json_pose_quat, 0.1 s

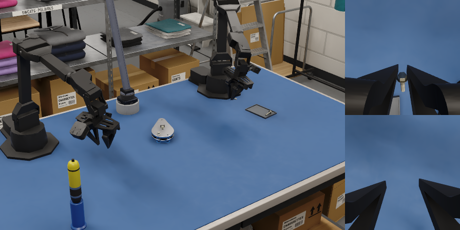R 418 -342 138, -8 16 -98, 91 41 -1, 40. L 309 323 100, -17 -9 -98, -98 -4 17, 10. Camera 1790 -1032 1016, -73 52 -45, 58 82 1
{"right": {"position": [0.418, -0.342, 0.138], "rotation": [0.079, -0.541, -0.836, -0.046], "gripper": 0.040}, "left": {"position": [0.309, 0.323, 0.100], "rotation": [0.090, 0.721, -0.686, -0.032], "gripper": 0.010}}

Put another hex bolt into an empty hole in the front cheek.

{"right": {"position": [0.418, -0.342, 0.139]}, "left": {"position": [0.309, 0.287, 0.103], "rotation": [0.142, 0.696, -0.704, -0.004], "gripper": 0.006}}
